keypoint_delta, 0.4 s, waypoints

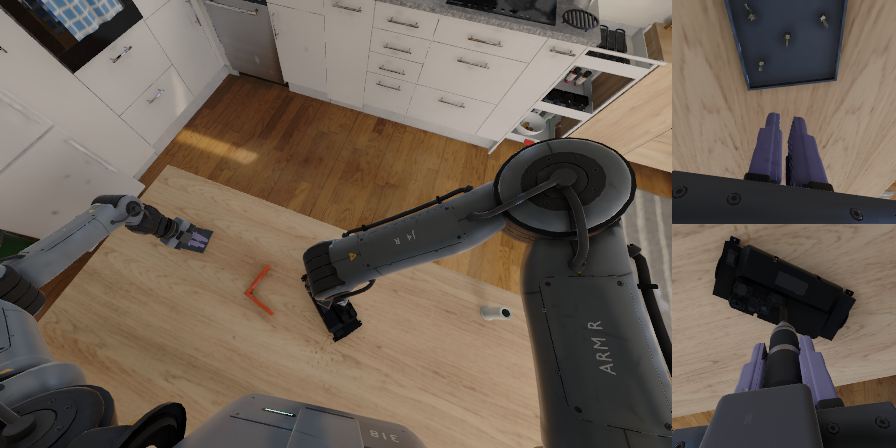R -12 649 59, -1 100 -3, -90 1 44, 30. L -505 803 254, 27 96 -1, 46 -13 88, 11. Base. Head 10 68. Camera 866, 0 93 38, 100 0 0

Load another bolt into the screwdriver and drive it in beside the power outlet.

R500499500474501513526500487 L467517526477508490487501486 B500500500 E501500
